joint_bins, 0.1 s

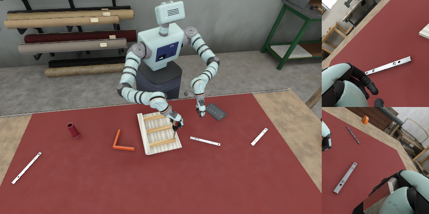R joints 64 56 -21 77 105 -93 21, 639 -285 194, -5 12 -99, 86 50 1, 27, tips 12 19 104, 17 57 105, 4 58 105. L joints 85 18 -63 73 66 -88 86, 610 -69 96, 1 0 -100, -98 21 0, 3, tips 14 -28 90, 15 -51 92, 6 -37 62. Torso joints 180. Base. Camera 1072 -676 981, -55 37 -75, 54 84 1

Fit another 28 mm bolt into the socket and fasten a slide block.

127 128 128 128 128 128 128 38 128 128 128 128 128 128 128 128 128 128 128 128 127 128 128 128 8 128 128 128 128 128 128 128 128 128 128 128 128 128
